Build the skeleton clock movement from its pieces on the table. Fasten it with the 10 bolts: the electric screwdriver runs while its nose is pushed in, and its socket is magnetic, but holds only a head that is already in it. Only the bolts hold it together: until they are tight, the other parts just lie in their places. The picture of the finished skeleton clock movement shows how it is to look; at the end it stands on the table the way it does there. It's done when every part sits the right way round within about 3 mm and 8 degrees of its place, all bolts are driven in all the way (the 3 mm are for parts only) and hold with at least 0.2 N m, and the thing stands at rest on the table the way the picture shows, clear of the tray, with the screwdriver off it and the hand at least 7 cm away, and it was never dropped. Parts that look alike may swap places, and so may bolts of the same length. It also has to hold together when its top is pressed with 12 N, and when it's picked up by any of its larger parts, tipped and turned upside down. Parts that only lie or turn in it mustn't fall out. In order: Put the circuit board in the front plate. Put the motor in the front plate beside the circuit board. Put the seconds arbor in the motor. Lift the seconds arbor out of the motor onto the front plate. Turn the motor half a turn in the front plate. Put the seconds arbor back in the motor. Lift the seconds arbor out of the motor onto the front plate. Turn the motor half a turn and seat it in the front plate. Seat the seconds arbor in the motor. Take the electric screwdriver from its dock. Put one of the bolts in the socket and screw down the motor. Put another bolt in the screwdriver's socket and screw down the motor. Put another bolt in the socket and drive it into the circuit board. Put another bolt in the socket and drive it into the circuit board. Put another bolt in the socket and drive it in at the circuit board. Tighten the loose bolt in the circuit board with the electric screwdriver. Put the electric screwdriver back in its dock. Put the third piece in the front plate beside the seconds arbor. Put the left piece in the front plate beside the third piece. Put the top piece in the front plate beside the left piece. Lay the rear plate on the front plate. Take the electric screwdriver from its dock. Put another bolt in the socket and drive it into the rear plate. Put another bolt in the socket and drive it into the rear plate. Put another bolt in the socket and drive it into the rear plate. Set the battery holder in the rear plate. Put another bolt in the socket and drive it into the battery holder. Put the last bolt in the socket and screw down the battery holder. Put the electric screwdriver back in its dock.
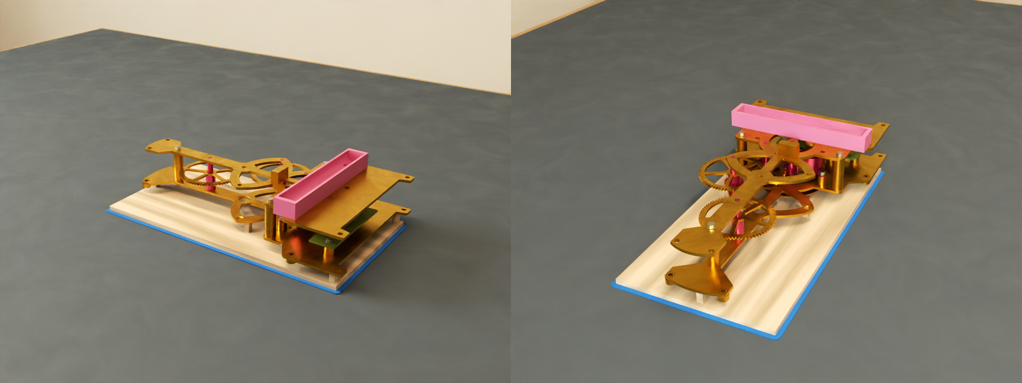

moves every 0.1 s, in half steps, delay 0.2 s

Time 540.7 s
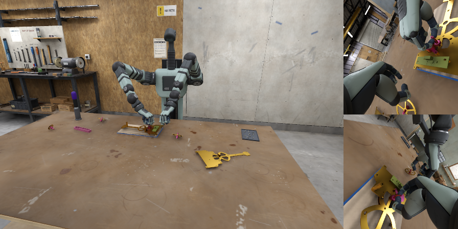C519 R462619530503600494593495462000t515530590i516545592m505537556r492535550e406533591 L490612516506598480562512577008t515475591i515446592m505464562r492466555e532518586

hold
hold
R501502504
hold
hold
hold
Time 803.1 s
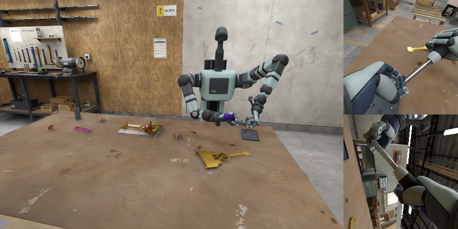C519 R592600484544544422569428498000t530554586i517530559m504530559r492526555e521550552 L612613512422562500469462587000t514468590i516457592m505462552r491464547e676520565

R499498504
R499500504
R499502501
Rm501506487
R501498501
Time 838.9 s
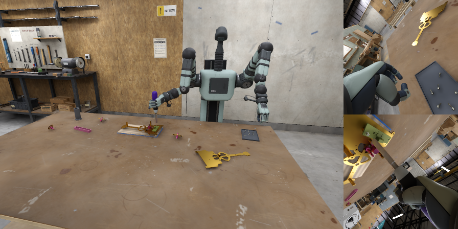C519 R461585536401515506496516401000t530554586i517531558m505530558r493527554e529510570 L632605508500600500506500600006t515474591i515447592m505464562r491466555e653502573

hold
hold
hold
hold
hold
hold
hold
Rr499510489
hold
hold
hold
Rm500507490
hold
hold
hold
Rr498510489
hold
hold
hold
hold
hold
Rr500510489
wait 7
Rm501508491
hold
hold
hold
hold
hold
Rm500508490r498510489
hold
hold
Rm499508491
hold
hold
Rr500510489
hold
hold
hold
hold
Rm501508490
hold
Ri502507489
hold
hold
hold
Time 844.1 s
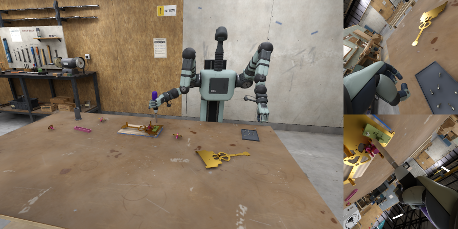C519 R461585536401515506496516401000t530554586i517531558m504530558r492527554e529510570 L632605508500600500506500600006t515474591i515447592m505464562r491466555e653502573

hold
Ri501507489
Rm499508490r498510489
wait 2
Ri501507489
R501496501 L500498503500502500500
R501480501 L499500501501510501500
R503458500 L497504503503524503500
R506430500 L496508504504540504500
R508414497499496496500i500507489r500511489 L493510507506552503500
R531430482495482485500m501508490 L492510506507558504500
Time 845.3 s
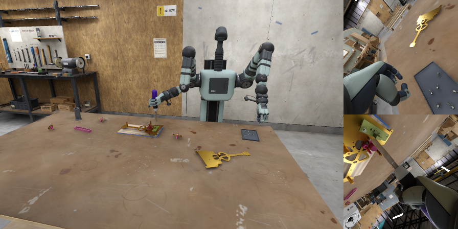C519 R461580535401515506496516401000t530554586i517531558m504530558r492527554e529503577 L631606508499600502518498598006t515474591i515447592m505464562r491466555e659503573

R556458465492468473500e453452607 L490512507509562505500
R574482455489458468500 L489512506509564505500
R581500450488454463500e435490573 L487512504507564504500
R578506453487456465500m500508491e480494539 L487510504507562504500
R574508455488458466500e500498514 L489508503506558506500
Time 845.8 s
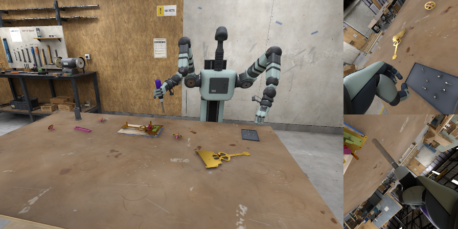C519 R476568524409535477527506404000t529554586i516531558m505530558r493527554e518492603 L628610510500599511572493569006t515474591i515447592m505464562r491466555e667511567

R577508455489458468500i501507489e479506502 L490508504506556506500
R578510450489454465500r498510489e435522498 L489510506507560504500
R578512450487452462500 L486510506507562504500
R578512450487452462500 L483512506510562504500
R580512449488452461500 L483512506510564504500
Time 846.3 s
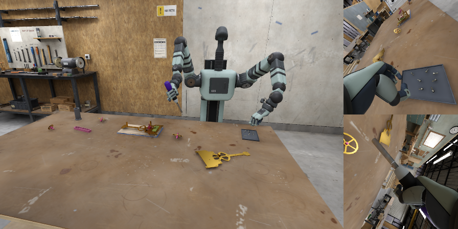C519 R495571511436553444559486420000t529554586i516531558m505530558r492527554e508495605 L626612511503599516597493524006t515474591i515447592m505464562r491466555e665520559

R580512449489452462500 L489514506509564505500
R582512449487450462500 L490514507509564505500
R582516452487450462500m499508491 L490512507507564504500
R580518452489452462500 L487510510507564504500
R578516450489452462500 L487512510509564505500
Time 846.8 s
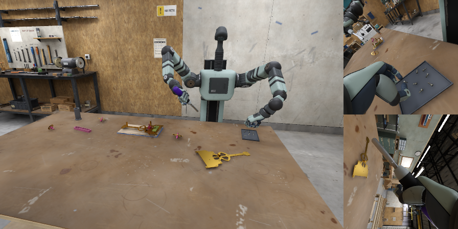C519 R521575494492556418577452459000t529554586i516531558m505530557r492527554e489514592 L621616512511597520591498459006t515474591i515447592m505464562r491466555e657535549

R570516456489456465500i502507489r500511490 L490514507507556504500
R557514463491464472500m500508491e503594431 L493520504506544503500
R545510474494472477500 L496524504504528501500
R534506482495480485500 L500528506
R522506491498488490500i501507489 L501520504
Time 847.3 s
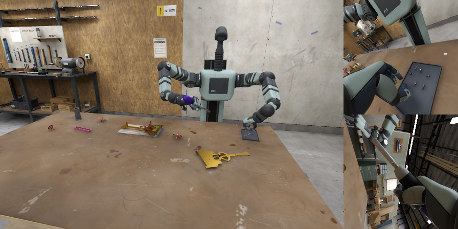C519 R537578483533546418571430490000t530554586i517531558m504530557r493527554e488537574 L619621513517597519565504424006t515474591i515447592m505464562r491466555e648549544

L503508503
R503498503
hold
hold
Rm501508492r498511490
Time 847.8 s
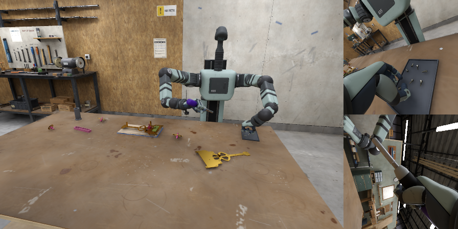C519 R541579481542542420567426496000t530554586i517531558m504530557r493527553e489541571 L619624513517597520563504422006t515474591i515447592m505464562r491466555e647551544

hold
R503496503500500503500 L501500504
hold
Rm500508492
hold
Ri501508490
Rr499511491
hold
Rm499508492
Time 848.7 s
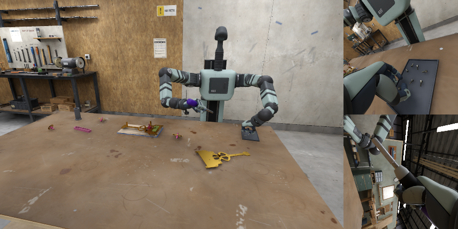C519 R541579481542542420567426496000t530554586i517531558m505530557r492527554e489541570 L619624513517597520563504422006t515474591i515447592m505464562r491466555e647551544

hold
hold
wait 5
L504500507500498500500
Rm501508492 L507502510499494501500
L513506512499490501500
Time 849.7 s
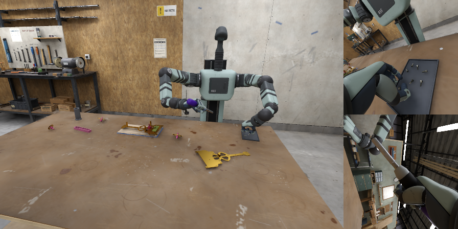C519 R541579481542542420567426496000t530554586i517531558m504530558r492527554e489541570 L619625514517596520563504423006t515474591i515447592m505464562r491466555e647551544

Rr500511490 L516512515500486500500
L513516512500488500500
L506516508
L503510506
hold
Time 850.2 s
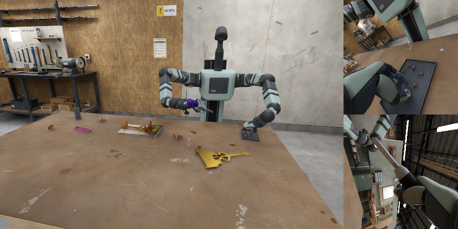C519 R541579481542542420567426496000t530554586i517531558m505530558r493527554e489541570 L622629516515597521570505429006t515474591i515447592m505464562r491466555e650549544

R501496504i500507490m499508492
Rr498510490
hold
L500500503
L500504503
Ri501507490 L501504504
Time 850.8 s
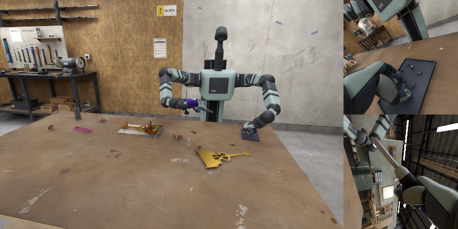C519 R541579481542542420567426496000t529554586i516531558m504530558r492527554e489541571 L621629516515597521570504429006t515474591i515447592m505464562r491466555e650549544

L503504503
hold
Rr499510489
Rm501508492 L501502504
Ri502507490
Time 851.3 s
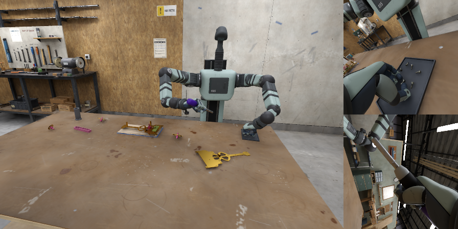C519 R541579481542542420567426496000t529554586i516531558m504530558r492527554e489541571 L622630516515597521570504429006t515474590i515447592m505464562r491466555e650550544

Lt499500500
hold
Rr500511490
Lt499500501
hold
L500500503t499498501i500503500
Ri501507490 Lt500496501i501505500
Rm499508491 Lt500496500i501506500
Rr498511490 Lt500497500i501506500
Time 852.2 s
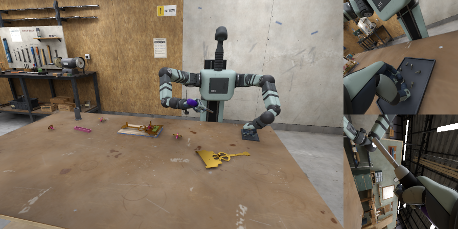C519 R541579481542542420567426496000t530554586i517531558m505530558r493527554e489541571 L622630516515597521570504429001t515471591i516451592m505464562r491466555e650550544

Lt499497500i500506499
Rm500508492
Lt500497500
Ri500507490 Lt500501500i500501500
Lt501499499i501503498m500500499
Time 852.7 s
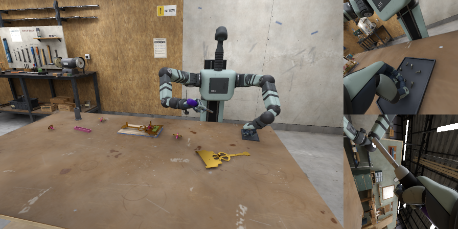C519 R541579481542542420567426496000t530554586i517531558m504530557r492527553e489541571 L621630516515597521570504429000t515468590i516456592m505464562r491466555e650550544

Lt501498498i501504497m500500497r500500497
Lt501497499i501504498
Lt500496499i500505498m500500497
Ri501507490 L503498503t500495498i501505497m500500497r500500498
L503496503i501506496
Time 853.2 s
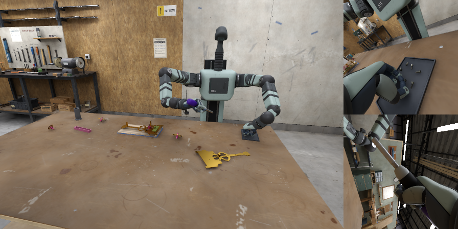C519 R541579481542542420567426496000t529554586i516531558m504530557r492527553e489541571 L621630516515597521570504429000t515468590i516457592m505464559r491466552e650550544

L503494503t500494497r500499498
L503492503t501493497i501507496m500499499
Lt501492496i502508495
Rr500511491 Lm500500499
Ri502507490 L500498503t501491495i502509494m500500499r500500499
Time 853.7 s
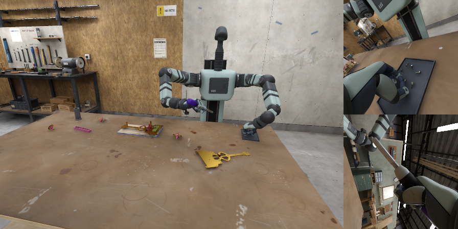C519 R541579481542542420567426496000t529554586i516531558m504530557r492527554e489541571 L622629516515597521570504429000t515468590i516458592m505463556r491465550e650550544

Lt501490495
Li502510493m500500499
Lt501489494m500500499r500499499
Li503511492m500500498
Lt502488493r500499499
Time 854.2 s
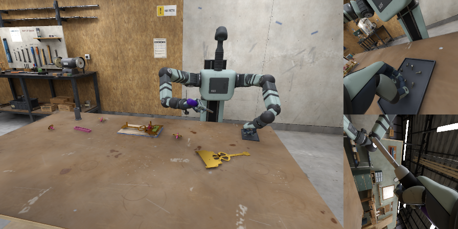C519 R541579481542542420567426496000t530554586i517531558m505530557r493527554e489541571 L622629516515597521570504429000t515468590i516457592m505463555r491465549e650550544

R503496503i501507490r498511490 L500488503i503512491m500499499r500500499
R506498503 L499478504500498500500m500499499r500500499
R509498503 L499476504500494500500
R511500503 L499484504503490500500
R513500501 L500490500506484500500
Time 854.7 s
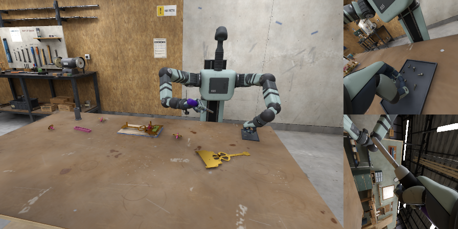C519 R542579481542542420567426496000t530554586i517531558m504530557r492527554e490541570 L621626516515597521571504430000t515468590i516457592m505462553r491464547e651547545

R516502501 L500494500508480500500
R517502500 L501494501508478500500
R518502501i500507490 L500494500508476500500
R517502502 L500496500508476500500
R516504504 L500498500508476500500
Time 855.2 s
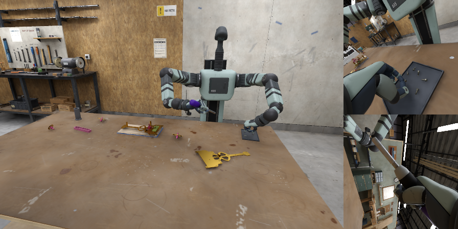C519 R545580480542542420567426496000t529554586i517531558m504530557r492527554e491541569 L620624515510595530583509445000t515468590i516457592m505462553r491464547e656548545

R516504504 L499496501508476500500
R516502504 L499494501510474498500
R516504504 L500492500508474500500
R516506504i501507490 L500494500508476500500
R517504502m501508492 L500494500508476500500
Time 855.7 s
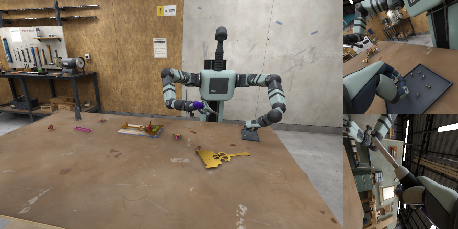C519 R549582480541542419567426496000t529554586i516531558m504530557r492527554e493542567 L620623515503592540594512467000t515468590i516457592m505462553r491464547e662549546

R517502502r500510490 L497496500508476500500
R516502504 L497496500508476500500
R516504504 L497496503510474498500
R517504502 L499494501508474500500
R517502502i502507490m500508492 L499494501508476500500
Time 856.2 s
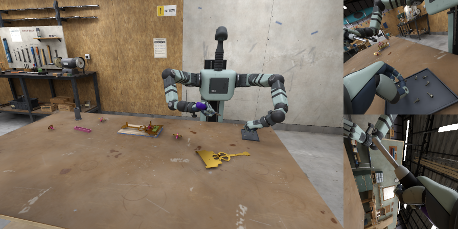C519 R554584480542542420567426496000t529554586i516531558m505530557r493527554e495543565 L619622515493588548599513490000t515468590i516457592m505462553r491464547e667549548

R517502505 L500496500510476498500
R516504507 L497496500508476500500
R514504505m499508492 L496494501508474500500
R514504503r498510490 L497494503508474500500
R516504501i501507490 L499494501508474500500
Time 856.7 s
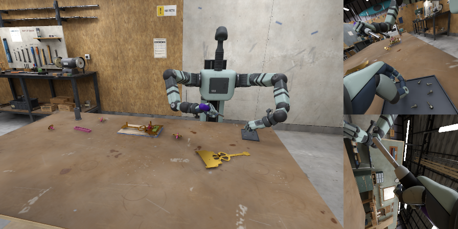C519 R558586481542542420567426496000t530554586i517531558m505530557r493527554e497543564 L618621514482583552598512515000t515468590i516457592m505462553r491464547e673548550

R518504501 L500496500508476500500
R517504502 L499496501508476500500
R516504504 L497496503510476498500
R516502504 L496494501510476498500
R516502504 L497494500508476500500
